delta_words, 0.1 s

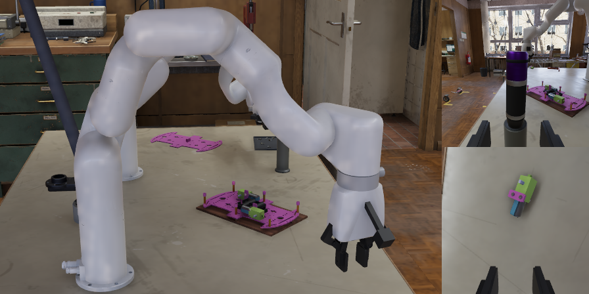R 248 579 1138, 0 100 5, -93 2 -37, 36. L 178 564 2061, 19 0 -98, -98 1 -19, 52. Camera 709, 0 30 95, 100 0 0

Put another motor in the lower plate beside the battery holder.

R right 15 down 12 near 41 cw 14 L right 0 tipaway 0
